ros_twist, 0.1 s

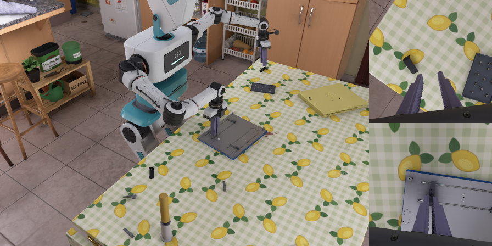R 371 -4 37, 0 0 -100, 16 99 0, 7. L 300 728 95, 10 8 -99, 69 -73 2, 34. Base. Camera 1045 -1211 1153, -46 65 -61, 82 57 -2

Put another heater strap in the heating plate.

right_twist: {linear: {x: 0.000, y: 0.000, z: 0.000}, angular: {x: 0.00, y: 0.00, z: 0.00}}
right_gripper: {position: 0.000}
left_twist: {linear: {x: -0.046, y: 0.203, z: -0.011}, angular: {x: 0.14, y: -0.08, z: 1.02}}
left_gripper: {position: 0.034}
cmd_vel: {linear: {x: 0.000, y: 0.000}, angular: {z: 0.00}}
